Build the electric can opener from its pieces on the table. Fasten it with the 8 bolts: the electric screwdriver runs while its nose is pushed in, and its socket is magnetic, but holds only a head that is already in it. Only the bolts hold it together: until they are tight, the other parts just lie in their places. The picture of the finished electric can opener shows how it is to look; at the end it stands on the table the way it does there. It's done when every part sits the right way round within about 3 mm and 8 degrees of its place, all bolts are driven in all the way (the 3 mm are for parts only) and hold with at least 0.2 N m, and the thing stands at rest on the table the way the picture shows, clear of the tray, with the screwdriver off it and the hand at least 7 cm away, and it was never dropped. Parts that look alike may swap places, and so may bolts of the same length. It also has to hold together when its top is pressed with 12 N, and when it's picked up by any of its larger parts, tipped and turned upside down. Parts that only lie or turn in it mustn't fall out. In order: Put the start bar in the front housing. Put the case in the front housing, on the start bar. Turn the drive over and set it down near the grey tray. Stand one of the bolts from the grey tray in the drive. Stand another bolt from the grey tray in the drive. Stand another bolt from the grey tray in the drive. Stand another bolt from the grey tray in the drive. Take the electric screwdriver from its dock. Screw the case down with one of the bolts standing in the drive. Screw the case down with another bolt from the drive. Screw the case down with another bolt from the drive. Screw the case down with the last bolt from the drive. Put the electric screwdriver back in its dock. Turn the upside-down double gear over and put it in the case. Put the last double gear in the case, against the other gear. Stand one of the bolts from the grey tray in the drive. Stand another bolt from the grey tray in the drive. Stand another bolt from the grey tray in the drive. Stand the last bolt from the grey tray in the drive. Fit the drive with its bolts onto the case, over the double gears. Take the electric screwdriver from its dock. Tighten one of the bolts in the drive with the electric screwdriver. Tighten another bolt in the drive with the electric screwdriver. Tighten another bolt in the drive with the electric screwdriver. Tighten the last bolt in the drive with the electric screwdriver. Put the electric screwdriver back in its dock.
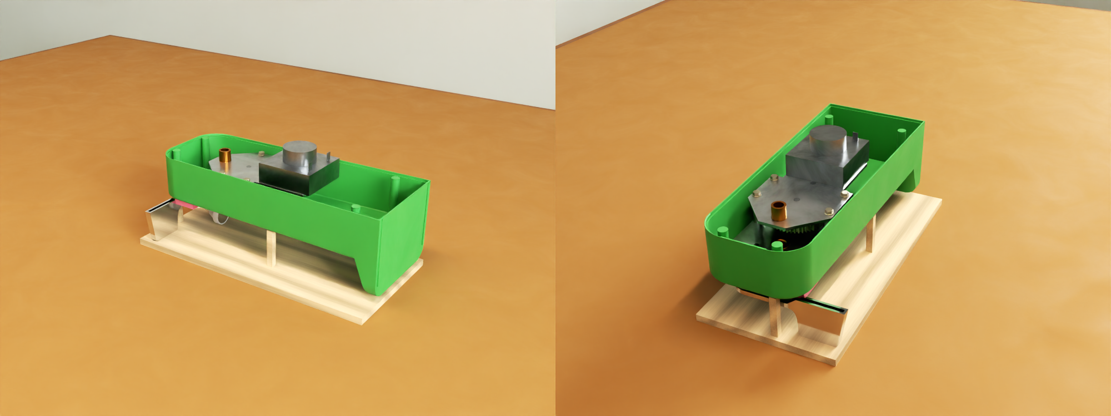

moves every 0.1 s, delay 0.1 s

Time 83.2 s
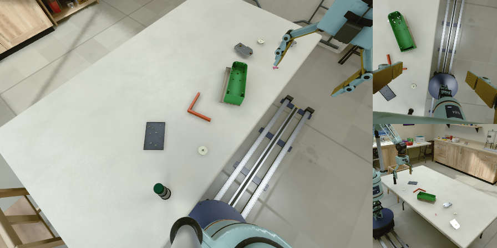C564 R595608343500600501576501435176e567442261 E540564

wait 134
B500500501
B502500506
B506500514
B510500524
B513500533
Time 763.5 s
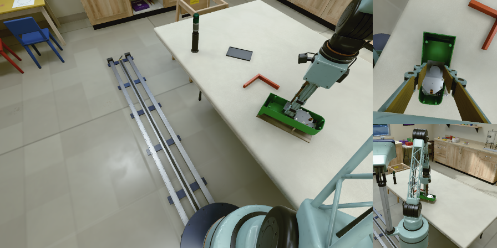C557 R611640363500600501559500581049e586453309 E502557

R499499501497500497500
R499499501497499496500
R499499501
hold
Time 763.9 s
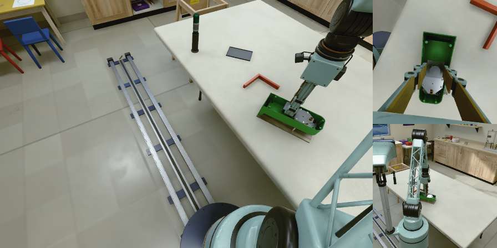C557 R611640363504600497558500581049e583453311 E502557

R500499500
hold
hold
hold
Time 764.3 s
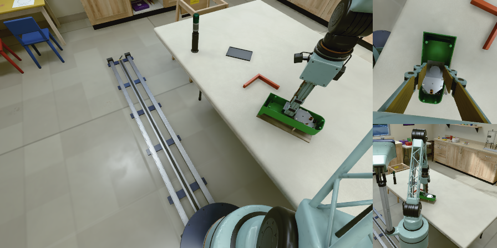C557 R611640364503600497558500581049e584453311 E502557

hold
hold
R500500501
hold
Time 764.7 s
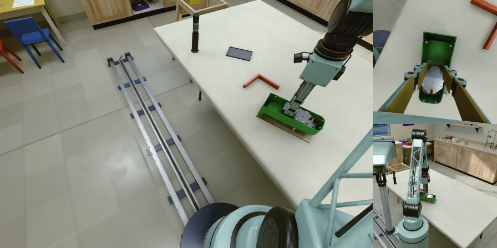C557 R611640364504600497558500581049e583453311 E502557

R500499500501500501500
hold
R501499499502500502500
hold
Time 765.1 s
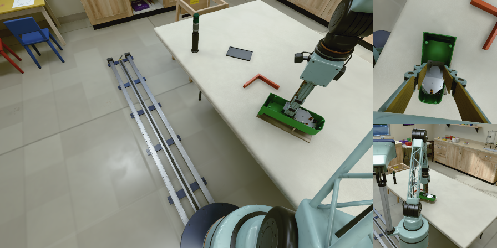C557 R611640364502600499558500581049e584453310 E502557

R501500500500500501500
R500500500501500501500
R501500500502500502500
hold
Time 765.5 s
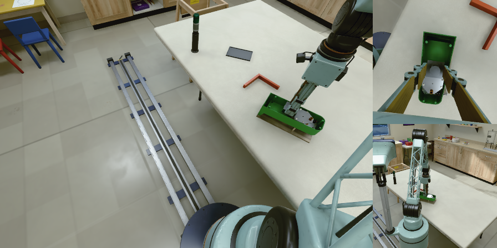C557 R611639363501600499558500581049e585453309 E502557

hold
hold
hold
hold
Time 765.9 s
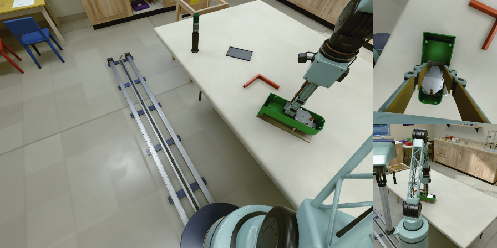C557 R611639363500600500558500581049e585453309 E502557

hold
hold
hold
hold
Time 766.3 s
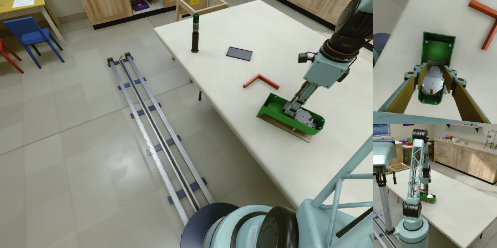C557 R611639363500600500558500581049e585453309 E502557

hold
hold
hold
hold
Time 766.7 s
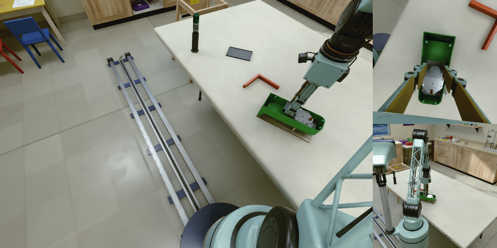C557 R611639363500600500558500581049e585453309 E502557

hold
R499501500500500500500
R499500500498500498500
R498499500498500497500
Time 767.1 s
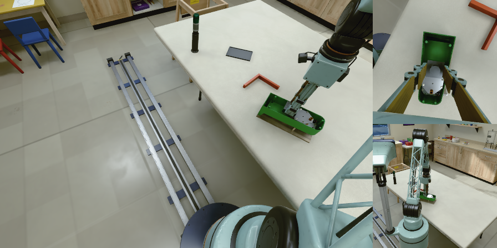C557 R611639363501600500558500581049e585453310 E502557

R498499500498500498500
R499499500499500499500
hold
R501499500
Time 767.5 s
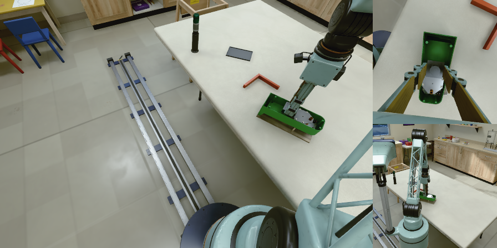C557 R611640363503600497558500581049e584453311 E502557

R501499501
R500499501
R499499500
R499500499
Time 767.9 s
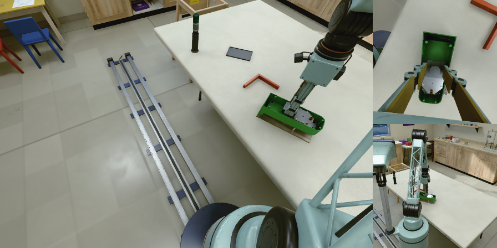C557 R611640364503600497558501581049e584453311 E502557

R500499500
hold
hold
R500500500501500501500
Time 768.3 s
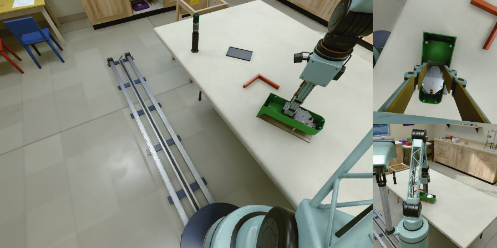C557 R611640364503600497558501581049e584453311 E502557

R501500500502500501500
hold
R501500500501500501500
R500500500501500502500
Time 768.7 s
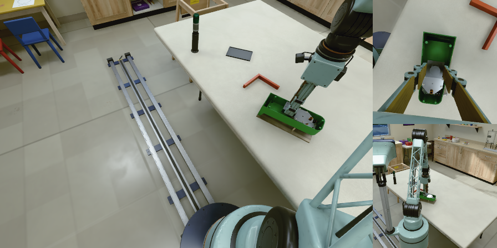C557 R611639364502600499558500581049e584453310 E502557

hold
R501501499501500501500
hold
hold
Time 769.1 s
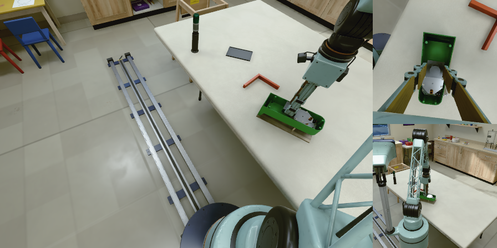C557 R611639363500600500559500581049e585453309 E502557

hold
hold
hold
hold
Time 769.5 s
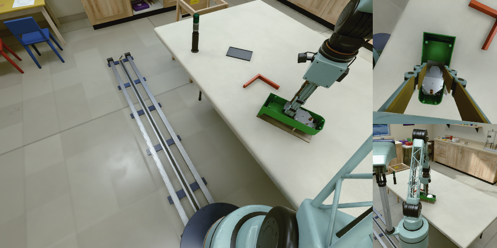C557 R611639363500600500559500581049e585453309 E502557

hold
hold
hold
hold
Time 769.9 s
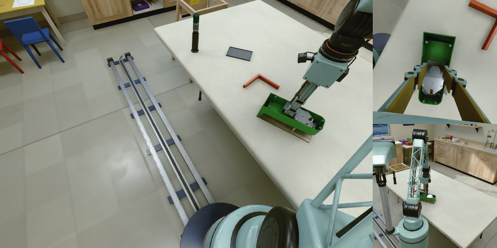C557 R611639363500600500559500581049e585453309 E502557

hold
R500501500
hold
hold
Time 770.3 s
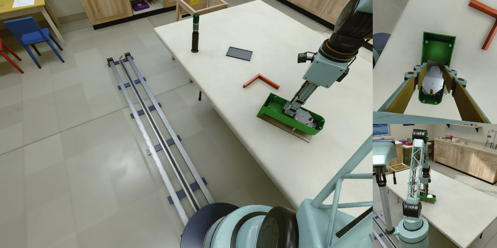C557 R611639363500600500558500581049e585453309 E502557

hold
hold
hold
hold
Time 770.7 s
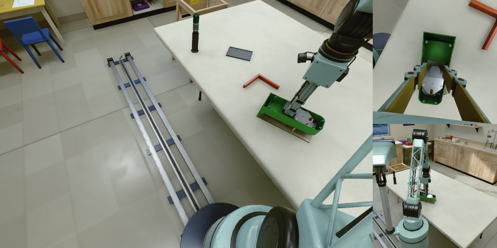C557 R611639363500600500558500581049e585453309 E502557

R499500500499500498500
R499500500498500497500
R498500500498500497500
hold
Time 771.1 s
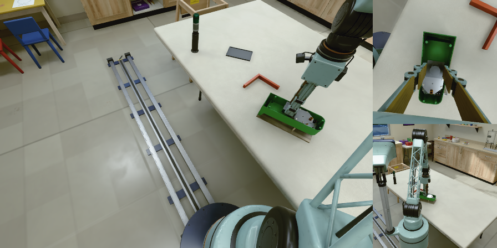C557 R611640363503600498559500581049e584453310 E502557

R500499500
R502499500
R501499500
R500499500
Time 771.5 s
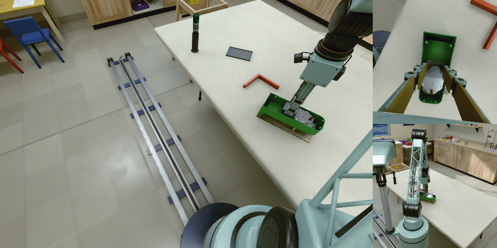C557 R611640364503600498558500581049e584453310 E502557

hold
R501499499
R500500500
R500500501
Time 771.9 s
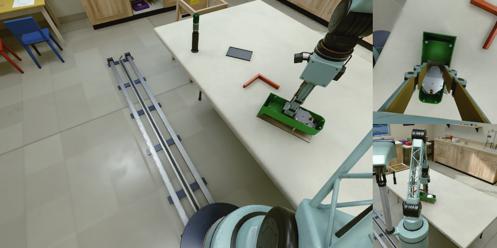C557 R611640363503600498558500581049e584453310 E502557

R500500501500500500500
R500499500501500501500
R500499500502500502500
R501500500
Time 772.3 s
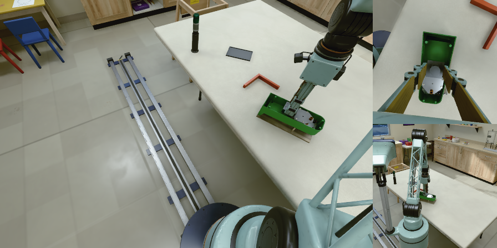C557 R611640364503600498559500581049e584453310 E502557

R501500500501500501500
R500500500500500501500
R500500500501500502500
hold
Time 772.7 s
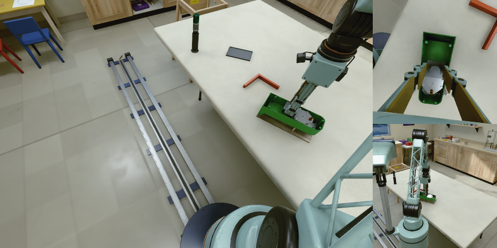C557 R611639364501600499559500581049e585453309 E502557

hold
R500501500
hold
R500501500501499501500
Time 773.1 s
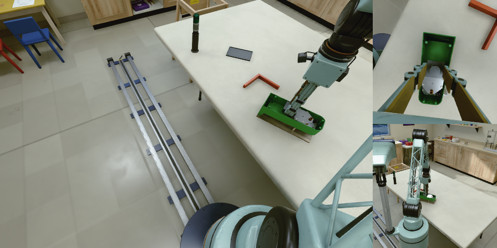C557 R611639364500600499559500581049e585453309 E502557

hold
hold
hold
hold
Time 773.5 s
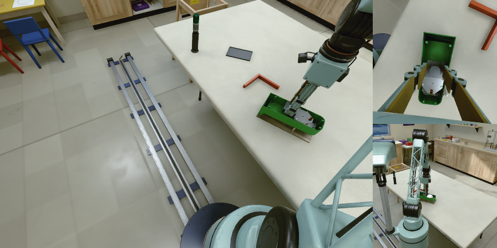C557 R611639363500600500558500581049e585453309 E502557

hold
hold
hold
hold
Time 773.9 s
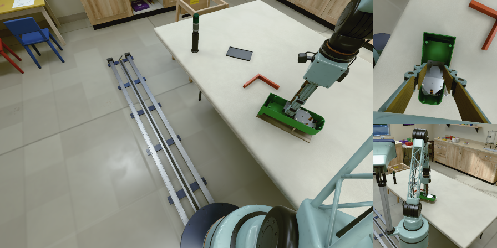C557 R611639364500600500558500581049e585453309 E502557

hold
hold
hold
hold
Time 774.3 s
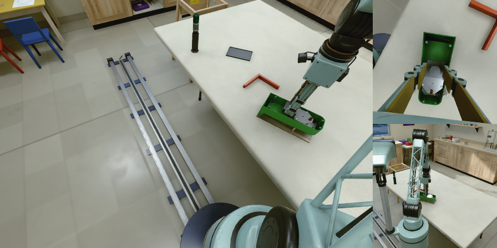C557 R611639364500600500558500581049e585453309 E502557

hold
R500501500500500500500
R500500500499500498500
R499500501498500497500
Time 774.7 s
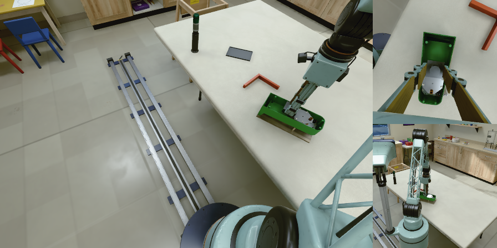C557 R611639364500600499558500581049e585453309 E502557

R499500500498500497500
hold
R501499500
hold
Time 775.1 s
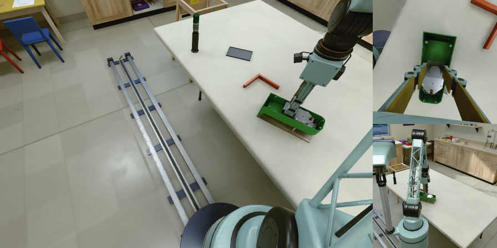C557 R611640364504600497558500581049e584453311 E502557

R500499500
R499499500
R500500500
hold
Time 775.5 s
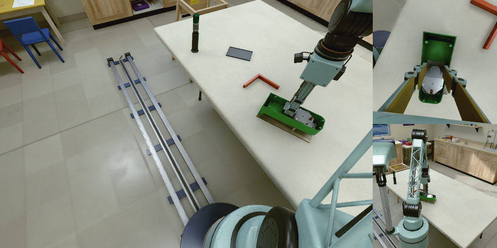C557 R611640364504600497558500581049e584453311 E502557

R500500501
hold
R500500500501500501500
hold
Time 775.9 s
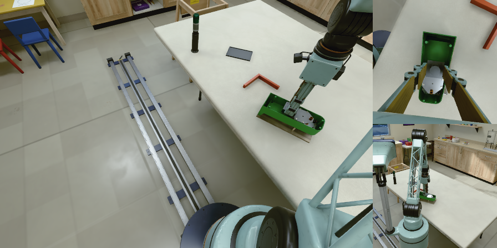C557 R611640364504600497559500581049e584453311 E502557

R501499499502500502500
hold
R501500499501500501500
R500501500501500501500
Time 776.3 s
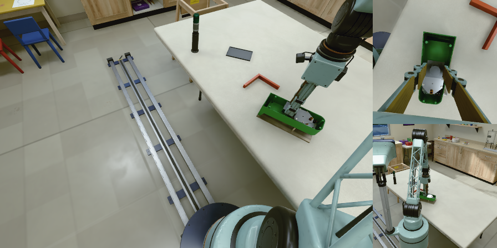C557 R611639364501600499559500581049e585453310 E502557

R500501500501500502500
hold
hold
hold
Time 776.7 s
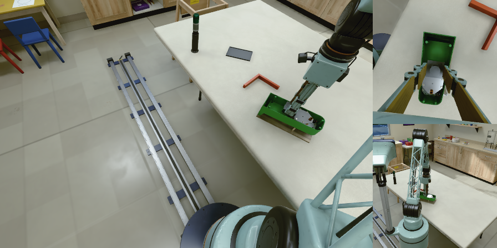C557 R611639363500600500559501581049e585453309 E502557

hold
hold
R500501500501500501500
hold
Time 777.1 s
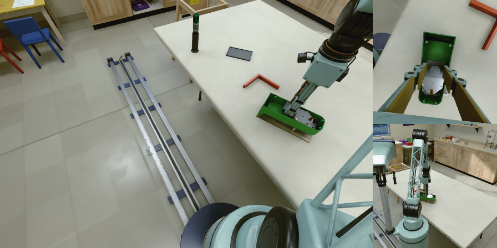C557 R611639363500600500558500581049e585453309 E502557

hold
hold
hold
hold
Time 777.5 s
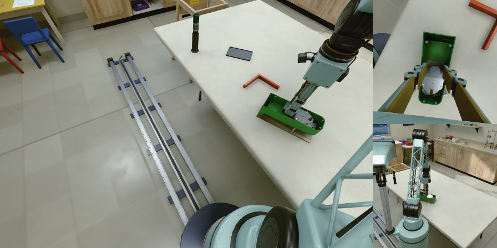C557 R611639363500600500559500581049e585453309 E502557

hold
hold
hold
hold
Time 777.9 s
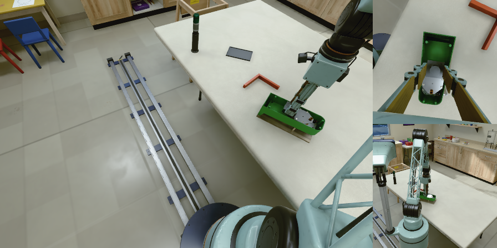C557 R611639363500600500559500581049e585453309 E502557

hold
R499500500499500499500
R499500500498500497500
R499500500498500497500
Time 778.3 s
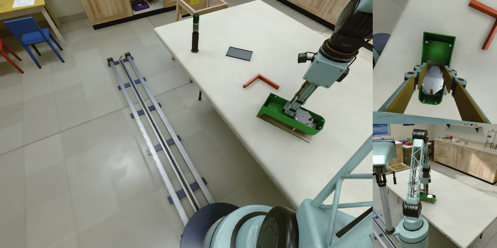C557 R611639363501600499559500581049e584453310 E502557

R500500500499500498500
R500500500
R500500501
hold
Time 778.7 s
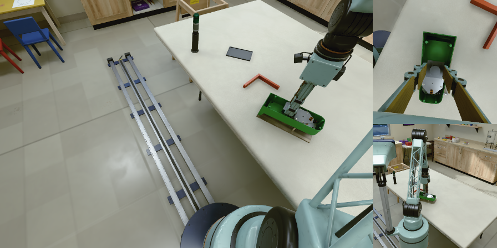C557 R611640363504600498559500581049e584453310 E502557

R499500500
R500500500
hold
hold
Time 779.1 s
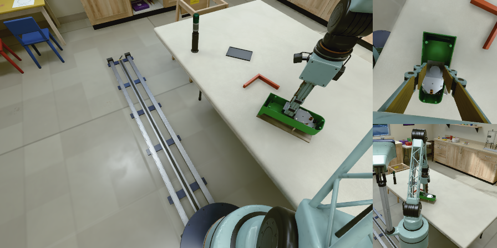C557 R611640364504600498559500581049e584453310 E502557

R499500500
hold
R500500500501500501500
R501500500501500502500
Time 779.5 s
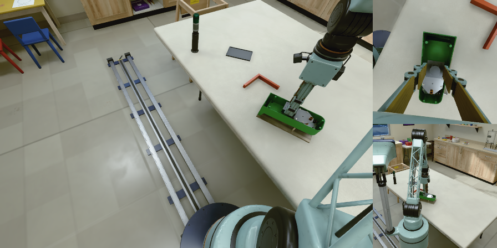C557 R611640364504600498558500581049e583453310 E502557

R501500500501500502500
R501500500501500502500
hold
R501501500501500501500
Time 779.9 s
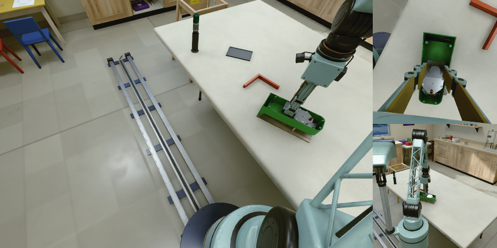C557 R611639364501600499559500581049e585453309 E502557

R500501500501500501500
hold
hold
hold
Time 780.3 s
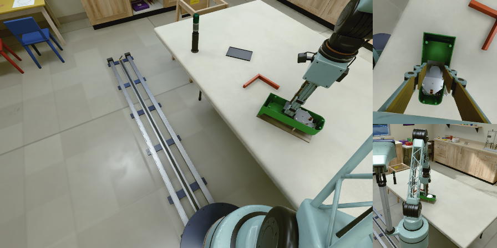C557 R611639364499600500559500581049e585453309 E502557

hold
hold
hold
hold
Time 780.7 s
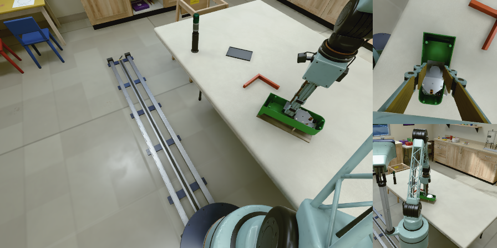C557 R611639364500600500559500581049e585453309 E502557

hold
hold
hold
hold
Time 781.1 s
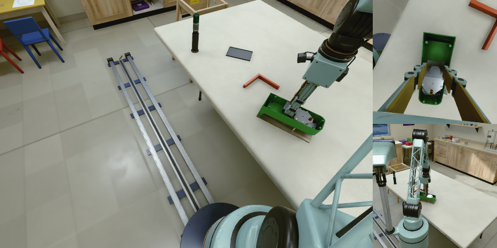C557 R611639364500600500559500581049e585453309 E502557

hold
hold
hold
hold
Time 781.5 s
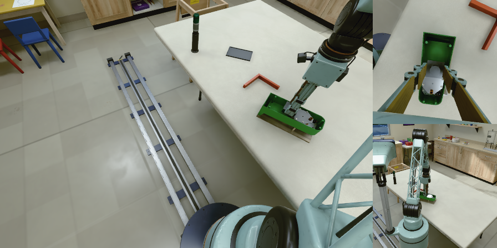C557 R611639364500600500559500581049e585453309 E502557

R499501500499500499500
R499500501498500497500
R499500501498499497500
hold
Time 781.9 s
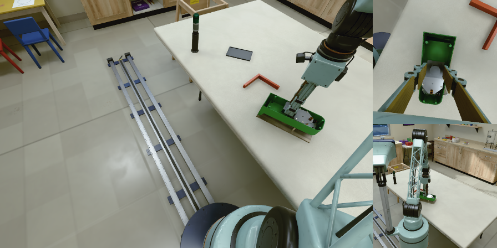C557 R611640364503600498559500581049e584453310 E502557

R500499501500500500500
hold
R500499500
hold
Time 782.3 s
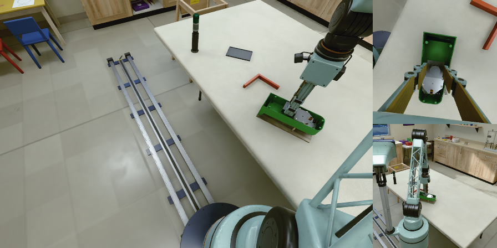C557 R611640364503600498558500581049e584453310 E502557

R501500500
R501500501
R500500500
hold
